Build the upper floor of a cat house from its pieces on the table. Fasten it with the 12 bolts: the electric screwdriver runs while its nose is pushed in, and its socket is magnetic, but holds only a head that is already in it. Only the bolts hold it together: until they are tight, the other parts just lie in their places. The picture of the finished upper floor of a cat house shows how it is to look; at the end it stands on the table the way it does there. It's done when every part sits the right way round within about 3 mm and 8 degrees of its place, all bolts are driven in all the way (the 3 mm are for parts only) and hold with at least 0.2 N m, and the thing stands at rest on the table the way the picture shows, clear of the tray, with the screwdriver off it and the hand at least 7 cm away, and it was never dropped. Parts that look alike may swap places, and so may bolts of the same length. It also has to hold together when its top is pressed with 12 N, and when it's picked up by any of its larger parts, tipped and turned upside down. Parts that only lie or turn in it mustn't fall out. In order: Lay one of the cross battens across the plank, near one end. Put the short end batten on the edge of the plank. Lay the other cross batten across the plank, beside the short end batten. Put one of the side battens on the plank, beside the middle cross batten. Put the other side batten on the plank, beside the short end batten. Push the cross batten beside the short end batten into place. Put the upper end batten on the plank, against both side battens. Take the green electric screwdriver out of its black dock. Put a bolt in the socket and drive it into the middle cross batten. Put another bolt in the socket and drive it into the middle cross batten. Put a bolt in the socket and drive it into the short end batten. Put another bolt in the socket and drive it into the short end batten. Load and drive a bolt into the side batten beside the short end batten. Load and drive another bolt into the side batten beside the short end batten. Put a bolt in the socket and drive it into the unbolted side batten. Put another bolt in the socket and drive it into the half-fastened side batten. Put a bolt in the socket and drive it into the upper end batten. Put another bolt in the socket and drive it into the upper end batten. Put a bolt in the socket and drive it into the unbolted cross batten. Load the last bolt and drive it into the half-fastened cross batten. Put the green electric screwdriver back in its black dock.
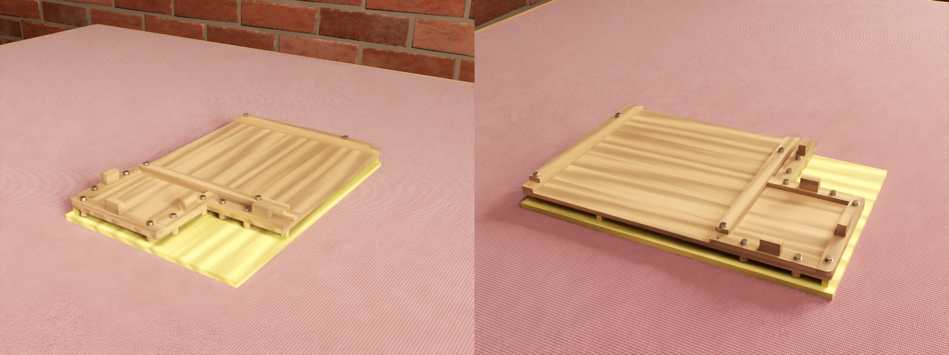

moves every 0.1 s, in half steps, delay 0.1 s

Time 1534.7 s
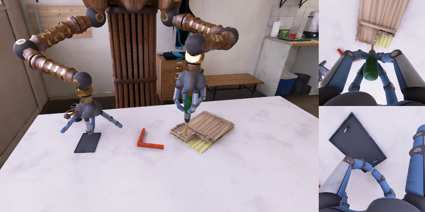C528 R414649455500600500484500599004t500488663i643500660m500512663r354500657e326556507 L534605443498600500597502522030t500525678i526500678m501476678r477500678e595540530

Lt504472483
Lt504472483
Lt504472483
Lt504472483
Lt504472483
Lt504472483
Lt504472483
Lt504472483
Lt504472483
Lt504472483
Lt504472483
Lt504472483
Lt504472483
Lt504472483
Lt504472483
Lt504472483i457500470
Lt504472483
Lt504472483
Lt504472483
Lt504472483
Lt504472483
Lt504472483
Lt504472483
Lt504472483
Lt504472483
Lt504472483
Lt504472483
Lt504472483
Lt504472483
Lt504472483
Lt504472483
Lt504472483i457501470
Lt504472483
Lt504472483
Lt504472483
Lt504472483
Lt504472483
Lt504472483
Lt504472483
Lt504472483
Lt504472483
Lt504472483
Lt504472483
Lt504472483
Lt504472483
Lt504472483
Lt504472483
Lt504472483
Lt504472483
Lt504472483
Lt504472483
Lt504472483
Lt504472483
Lt504472483
Lt504472483
Lt504472483
Lt504472483
Lt504472483
Lt504472483
Lt504472483
Lt504472483
Lt504472483
Lt504472483r528500483
Lt504472483
Lt504472483
Lt504472483
Lt504472483
Lt504472483
Lt504472483
Lt504472483
Lt504472483
Lt504472483
Lt504472483
Lt504472483
L502500500t504472483
L504498500t504472483
L502496500t504472483
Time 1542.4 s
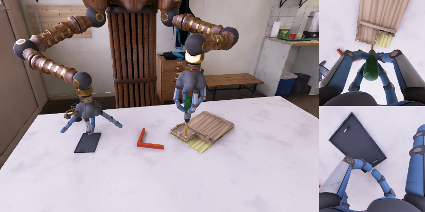C528 R414649455500600500484500599004t500488663i643500660m500512663r354500657e326556507 L534605443498600500597502522030t500525678i526500678m501476678r477500678e595540529

L502494502t504472483
Lt504472483
L500492502t504472482i457501469
R500498502 Lt504472482
L500496502t504472483
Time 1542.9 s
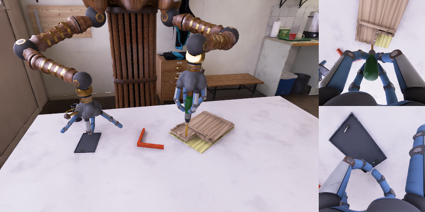C528 R414649455500600500484500599004t500488663i643500660m500512663r354500657e326556507 L535605443498600500597502522030t500525678i526500678m501476678r477500678e595540529

L500500502t504472483i457501470
L500502502t504472483
L500502504t504472482
Lt504472483
Lt504472483
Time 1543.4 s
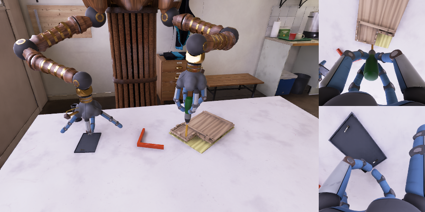C528 R414649455500600500484500599004t500488663i643500660m500512663r354500657e326556507 L535605443498600500597502522030t500525678i526500678m501476678r477500678e595540529

L500500502t504472483
Lt504472483
Lt504472483
Lt504472483
Lt504472483
Lt504472483
Lt504472483
Lt504472483
Lt504472483
Lt504472483
Lt504472483
Lt504472483
Lt504472483
Lt504472483
Lt504472483
Lt504472483
Lt504472483
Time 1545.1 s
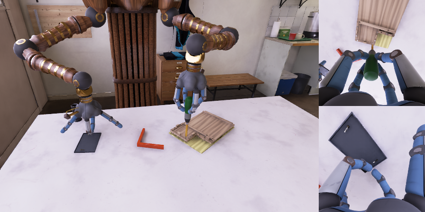C528 R414649455500600500484500599004t500488663i643500660m500512663r354500657e326556507 L535605443498600500597502522030t500525678i526500678m501476678r477500678e595540529

Lt504472483
Lt504472483
Lt504472483
Lt504472483
Lt504472483
Lt504472483
Lt504472483
Lt504472483
Lt504472483
Lt504472483
Lt504472483
Lt504472483
Lt504472483
Lt504472483
Lt504472483
Lt504472483
Lt504472483
Lt504472483
Lt504472483
Lt504472483
Lt504472483
Lt504472483
Lt504472483
Lt504472483
Lt504472483
Lt504472483
Lt504472483
Lt504472483
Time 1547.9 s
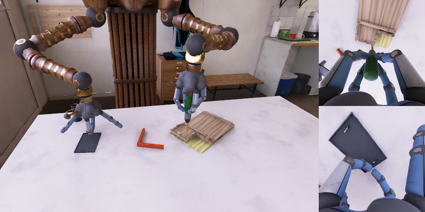C528 R414649455500600500484500599004t500488663i643500660m500512663r354500657e326556507 L535605443498600500597502522030t500525678i526500678m501476678r477500678e595540529

Lt504472483
Lt504472483
Lt504472483
Lt504472483
Lt504472483
Lt504472483
Lt504472483
Lt504472483
Lt504472483
Lt504472483
Lt504472483
Lt504472483
Lt504472483
Lt504472483
Lt504472483
Lt504472483
Lt504472483
Lt504472483
Lt504472483i457500470r528500482
Lt504472483
Lt504472483
Lt504472483
Lt504472483
Lt504472483
Lt504472483
Lt504472483
Lt504472483
Lt504472483
Lt504472483
Lt504472483
Lt504472483
Lt504472483
Lt504472483
Lt504472483
Lt504472483
Lt504472483
Lt504472483
Lt504472483
Lt504472483
Lt504472483
Lt504472483
Lt504472483
Lt504472483
Lt504472483
Lt504472483
Lt504472483
Lt504472483
Lt504472483
L500502502t504472483
L500504502t504472483
L500506502t504472482
Lt504472482
L500506502t504472482i458501470
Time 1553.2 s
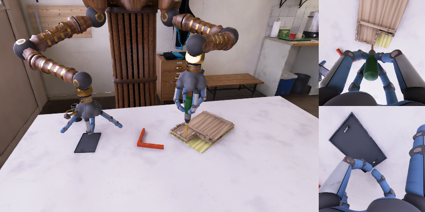C528 R414649455500600500484500599004t500488663i643500660m500512663r354500657e326556507 L535606443498600500597502522030t500525678i526500678m501476678r477500678e595540529

Lt504473483m502539472r529499482
L500500502t504472483i457501469
L500498504t504472483i457501470
L500500504t504472483i458501470
L500502502t504472483
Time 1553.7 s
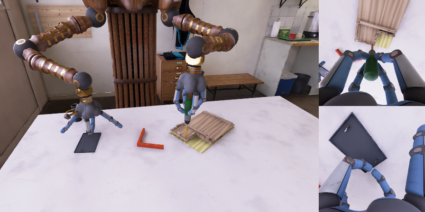C528 R414649455500600500484500599004t500488663i643500660m500512663r354500657e326556507 L535607443498600500597502522030t500525678i525500678m501476678r477500678e594541530

L500504502t504472483
L500506502t504473483
Lt504473483
Lt504473483
Lt504473483
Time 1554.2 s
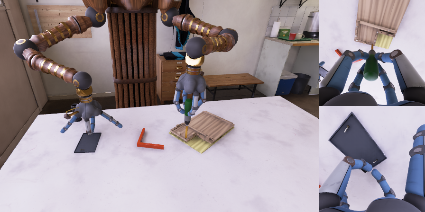C528 R414649455500600500484500599004t500488663i643500660m500512663r354500657e326556507 L535608442498600500597502522030t500525678i526500678m501476678r477500678e594542530

Lt504473483
Lt504473483e466604506
L500506504t504473483
R498500500 Lt504473483
R494502499 L502504504t504473483
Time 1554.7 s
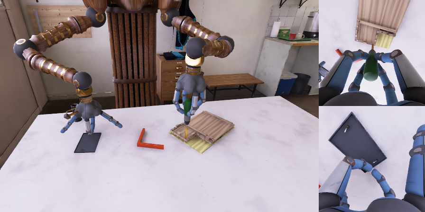C528 R414649455500600500484500599004t500488663i643500660m500512663r354500657e326556507 L534608443498600500597502522029t500525677i526500678m501476678r477500678e591554530

R488506497 Lt504473483i458500470
R483512494 L500506502t504473483r529500482
R485514494 Lt504473483
R494514497 L502506502t504473483
R498512500 L502506504t504473483
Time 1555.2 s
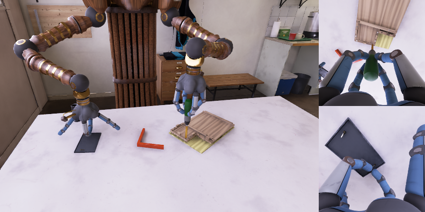C528 R410652454500600501484500599004t500488663i643500660m500512663r354500657e325557509 L534608443498600500597502522029t500525677i525500678m501476678r477500678e590555530

R500508502 Lt504473483
R500504502 L500508502t504473483
R502502500 Lt504473483
R502500498 Lt504473483
R502500498 L502506504t504473483
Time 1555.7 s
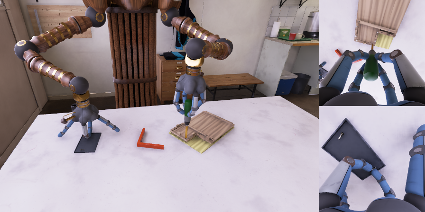C528 R410654453500600500484500599004t500488663i643500660m500512663r354500657e325558509 L534609443498600500597502522029t500525677i525500678m501476678r477500678e590555530

R502500496 Lt504473483
R501500494 Lt504473483
R501500494 L500508502t504473483
R501500494 Lt504473483
R502500496 Lt504473483
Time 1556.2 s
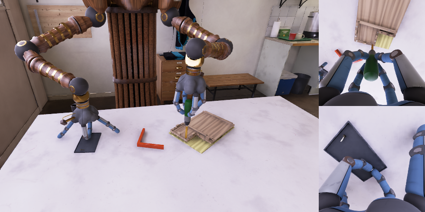C528 R410655451500600500484500599004t500488663i643500660m500512663r354500657e326558508 L535609443498600500597502522029t500525677i525500678m501476678r477500678e590555531

R504498496 Lt504473483
R506498497t500499500 L502508504t504473483
R506498503 Lt504473483m501539472
R509498505 Lt504473483
R509498505 Lt504473483
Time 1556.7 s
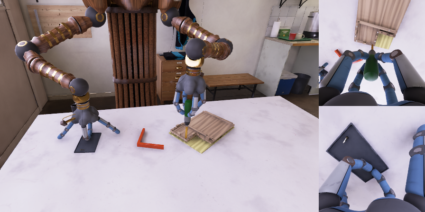C528 R411655450500600500484500599005t500488663i643500660m500512663r354500657e327558507 L535609443498600500597502522029t500525677i525500678m501476678r477500678e590555531

R506498503 Lt504473483
Lt504473483
R502500502 Lt504473483
L500508502t504473483
Lt504473483
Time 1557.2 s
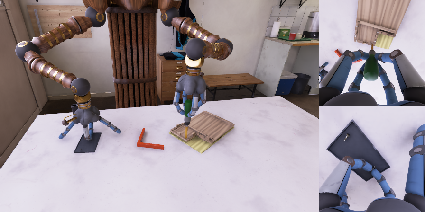C528 R412655451500600500484500599005t500488663i643500660m500512663r354500657e328559507 L535609443498600500597502522029t500525677i525500678m501476678r477500678e590555531

R500498502 Lt504473483r529501482
Lt504473483
L502508504t504473483
R500500502 Lt504473484i458500471r529500482
Lt504473484
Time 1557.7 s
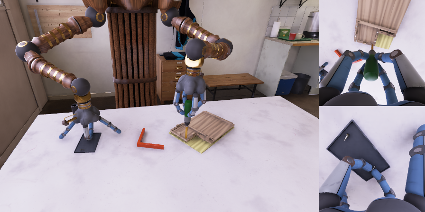C528 R412655451500600500484500599005t500488663i643500660m500512663r354500657e328559507 L535610443498600500597502522029t500525677i525500678m501476678r477500678e590555531

R500502502t500505500i503500498m500495500 Lt504473484
Lt504473483
Rt500505500m500495500 Lt504473483
Rt500501499i501500499m500498499r501500501 L500508502t504473484
Rt500502498i496500503m500496497r505500504 Lt504473484
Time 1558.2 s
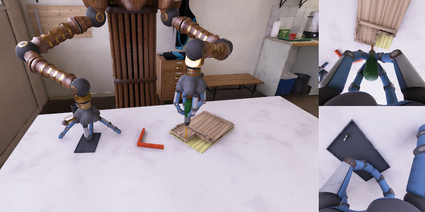C528 R412655451500600500484500599000t500492663i645500658m500508663r354500657e328559507 L535610443498600500597502522029t500525678i525500678m501476678r477500678e590555531

Ri492500506m500496496r507500506 Lt504473483
Rt500503498i492500506m500495496r508500506 Lt504473483
Ri493500506m500494496r508500506 Lt504473483
Rt500504497i493500505m500493495r508500506 Lt504473484
Ri492500505r508500505 L500508504t504473484
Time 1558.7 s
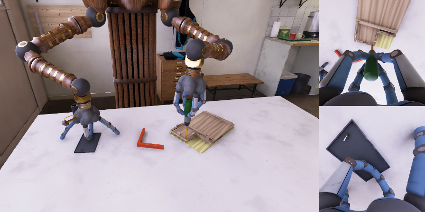C528 R412655451500600500484500599000t500492662i638500663m500508662r361500663e328559507 L535610442498600500597502522029t500525678i525500678m501476678r477500678e590555531

Ri492500505m500492495r508500505 Lt504473484
Ri492500505r508500505 Lt504473483
Ri492500505m500493495r508500505 Lt504473483
Rt500505497i492500505r508500505 Lt504473484
Rt500503498i492500505m500496497r508500505 Lt504473484
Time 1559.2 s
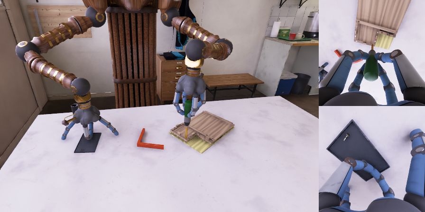C528 R412655451500600500484500599000t500492662i632500668m500507662r369500668e328559507 L535610443498600500597502522029t500525678i525500678m501476678r477500678e590556531

R500500502r508500505 Lt504473484
R500496502t500502498 Lt504473483
R500490502i493500504m500497498r508500504 Lt504473483
R500484502t500502499i495500503r504500502 Lt504473484
R500476502i499500501m500498498r499500500 Lt504473484
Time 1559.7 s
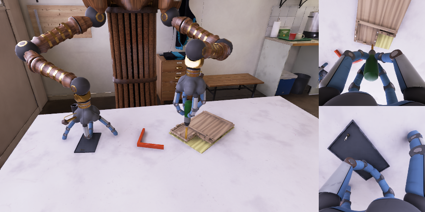C528 R412654451500600500484500599000t500492662i628500670m500507662r373500671e327558507 L535610443498600500597502522029t500525678i525500678m501476678r477500678e590556531

R500474502i503500499r496500498 Lt504473484
R500480502t500501499i504500498r496500498 Lt504473483
R502488502i504500498r497500498 L500508502t504473483i456505466m507539472r531495481
R502494500i503500498r497500498 L500508502t503473484i458510466m515539473r534489481
Rr497500498 Lt503474484i461513467m520538473r535486480
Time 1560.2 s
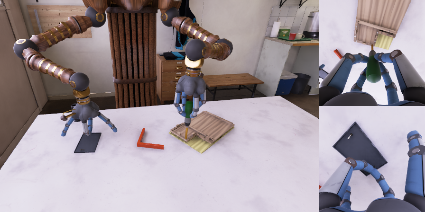C528 R412649451500600500484500599000t500493662i628500671m500507662r372500671e326556507 L535610443498600500597502523028t500524677i519492676m488477677r472508678e590556531

R500498502i502500498 Lt502474484i466513474r535486479
Rr498500499 Lt502473484i465513474m518539472r535486479
Ri502500499r498500499 L500508504t502473483m516539472
Lt502473483i460506472m508539472r531493481
Lt503473483i457501471m501539473r528498482
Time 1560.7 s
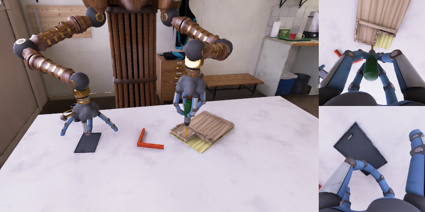C528 R412648451500600500484500599000t500492662i632500668m500507662r368500668e326556506 L535610443498600500597502522029t500525678i527503678m505476677r478497677e590556531

Lt503473484i456499471m497539473r526501483
Lt503473484i456498471m496539473
Ri500500499 Lt503473484r526502483
Lt503473484m497539473
Lt503473484i456498471m497539473
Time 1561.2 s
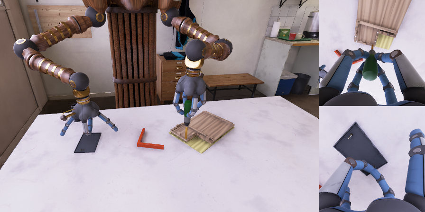C528 R412648451500600500484500599000t500492662i632500668m500507662r367500668e326556506 L535610443498600501597502522029t500525678i527504678m506476677r479497677e590556530

Lt504473484r527501483
Rm500498499 Lt504473483r527502482
Lt504473483i457498471m497539473
Lt504473483
Lt504473483
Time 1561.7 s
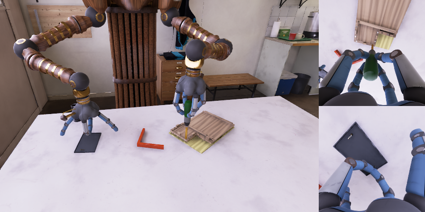C528 R412648451500600500484500599000t500492662i632500667m500507662r367500668e326556506 L535610443498600501597502522029t500525678i526502678m504476678r478498677e590556530

Lt504473483i457498471
Lt504473483r529501482
Lt504473483
Lt504473483r529501482
Lt504473483
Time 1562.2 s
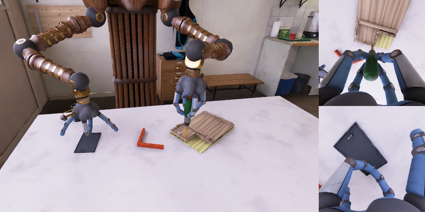C528 R412648451500600500484500599000t500492662i632500667m500507663r367500668e326556506 L535610442498600500597502522029t500525678i526501678m502476678r477499677e590556531

Lt504473483m499539473
Lt504473483
Lt504473483i458498471
Lt504473483
Lt504473483r530501481
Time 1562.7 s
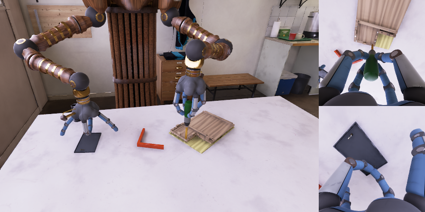C528 R412648451500600500484500599000t500492662i632500667m500507663r367500668e326556506 L535610442498600500597502522029t500525678i526501678m502476678r477500678e590556531

Lt504473483
Lt504473483
Lt504473483
Lt504473483
Lt504473483
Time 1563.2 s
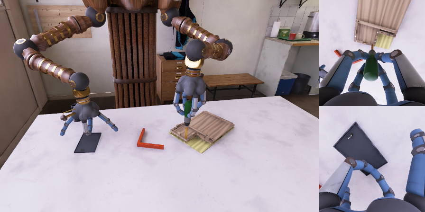C528 R412648451500600500484500599000t500492662i632500667m500507663r367500668e326556506 L535610442498600500597502522029t500525678i525501678m501476678r477500678e590556531

Lt504473483
Lt504473483
Lt504473483
Lt504473483
Lt504473483
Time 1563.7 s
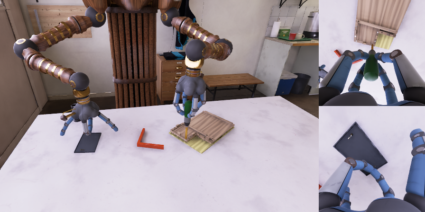C528 R412648451500600500484500599000t500492662i632500667m500507663r367500668e326556506 L535610442498600500597502522029t500525678i525501678m501476678r477500678e590556531

Lt504473483
Lt504473483m499539473
Lt504473483
Lt504473483r530501481
Lt504473483
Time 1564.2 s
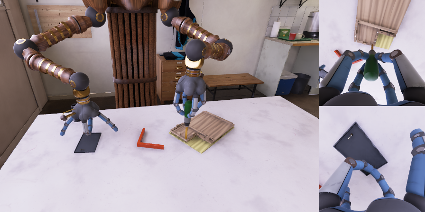C528 R412648451500600500484500599000t500492662i632500667m500507663r367500668e326556506 L535610442498600500597502522030t500525678i525500678m501476678r476500678e590556531

Lt504473483
Lt504473483
Lt504473483
Lt504473483
Lt504473483
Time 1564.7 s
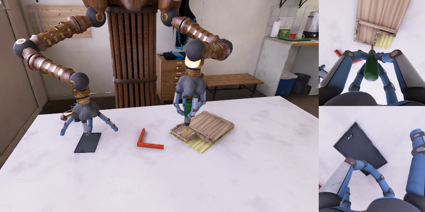C528 R412648451500600500484500599000t500492662i632500667m500507663r367500668e326556506 L535610442498600500597502522030t500525678i525500678m500476678r476501678e590556531

Lt504473483
Lt504473483
Lt504473483
Rm499498498 Lt504472483m501539473
Lt504472483
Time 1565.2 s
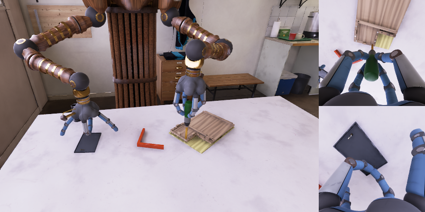C528 R412648451500600500484500599000t500492662i632500667m500507663r367500668e326556506 L535610442498600500597502522030t500525678i525500678m500476678r476501678e590556531

Lt504473483
Lt504473483i459500472
Lt504473483
Rm500498499 Lt504472483r531500481
Lt504472483
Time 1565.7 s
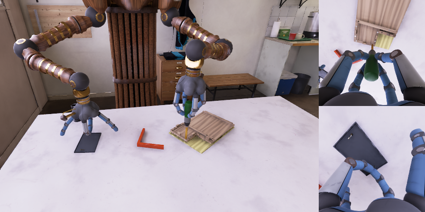C528 R412648451500600500484500599000t500492662i632500667m500507662r367500668e326556506 L535610442498600500597502522030t500525678i525500678m500476678r476501678e590556531

Lt504472483
Lt504472483
Lt504472483
R506492503 Lt504472483
R515482506 L500506504t504472483r531499480
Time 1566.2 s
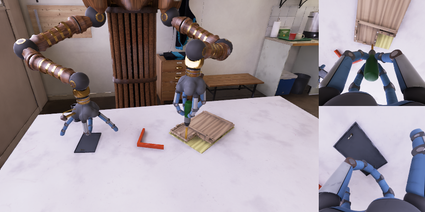C528 R412648451500600500484500599000t500492662i632500667m500507662r367500668e326556506 L535610442498600500597502522030t500525678i525500678m500476678r476500678e590556531

R529468509e514484480 L505502506498500502500t504472483
R544454513 L511498505499500506500t504472483
R554442516502504498500 L521500506499500512500t504473482
R558438518506512495500 L529502509498500516500t504473482
R554444514511524491500 L537504510494500523500t504472482
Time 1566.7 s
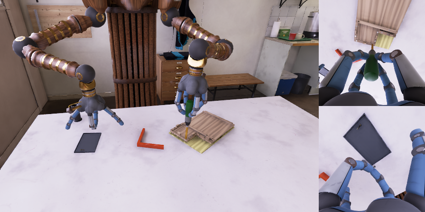C528 R421638454501600501485500599000t500492662i632500667m500507662r368500668e330552502 L536610443494600499597506522030t500525678i525500678m500476678r476500678e592557533

R545458511515534486500 L543506509493500529500t504472483
R539470510520546482500e508526503 L545510511493500531500t504473483e526536552
R534478513524556477500 L545512511493498531500t504473483
R534484513526558477500m501498498 L543514509495498529500t504473483
R536486512528558477500 L537514510495500527500t504473483
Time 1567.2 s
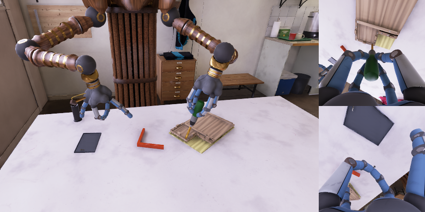C528 R434627457518598513522484596000t500492662i632500667m500507662r367500668e332557502 L547611445468595494592533521030t500525678i525500678m501476678r476500678e599566547

R536484512532558478500e501548524 L529508509496500521500t504473483
R536482514534556480500m500498499 L521500508498500514500t504473483
R537484512538554482500 L511484507t504472483
R539486510540552482500e514546519 L501466506498498502500t504472483m501539472
R537486510540550484500 L488448505t504473483
